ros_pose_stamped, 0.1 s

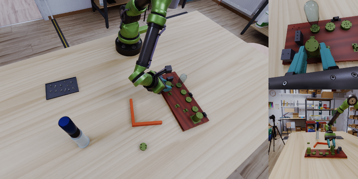R 382 -11 53, 7 76 -65, 100 -9 0, 34. Camera 622 -380 588, -45 34 -83, 52 85 7
pose: {position: {x: 0.3819, y: -0.0114, z: 0.0532}, orientation: {x: -0.671, y: -0.611, z: -0.312, w: 0.283}}
gripper: {position: 0.0336}

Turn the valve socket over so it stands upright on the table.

pose: {position: {x: 0.3873, y: -0.0377, z: 0.0594}, orientation: {x: -0.638, y: -0.675, z: -0.256, w: 0.269}}
gripper: {position: 0.0596}
